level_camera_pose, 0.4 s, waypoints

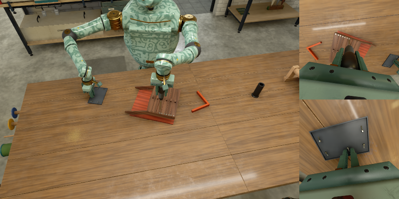R -383 1050 921, 0 100 0, -15 0 -99, 10. L 63 812 726, -1 100 1, -99 -1 14, 34. Base. Camera 1068, 0 77 64, 100 0 0
R404762480500600500485500401010 L516703431499600501401499514034 B500500500

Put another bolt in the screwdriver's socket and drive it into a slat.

R404763480500600500486500401010 L516703431500600501401499514000
